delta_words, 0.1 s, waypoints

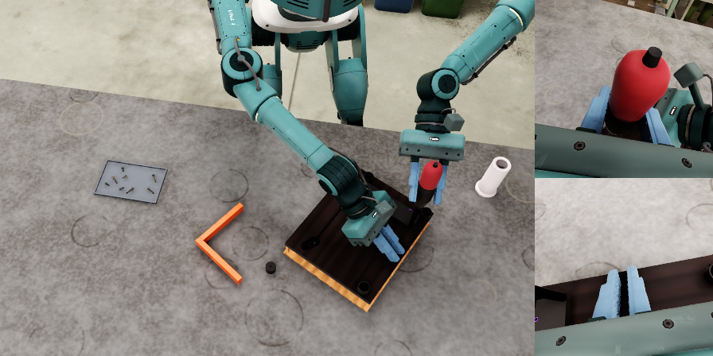R 263 1004 467, 60 65 -46, -60 -1 -80, 11. L 299 871 518, -11 52 -84, -99 3 15, 34. Base. Camera 1830, 0 84 54, 100 0 0

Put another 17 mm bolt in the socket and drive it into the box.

R left 2 down 14 away 2 tipaway 1 tipleft 2 L left 1 up 4 tipleft 1 close 24 B500500500
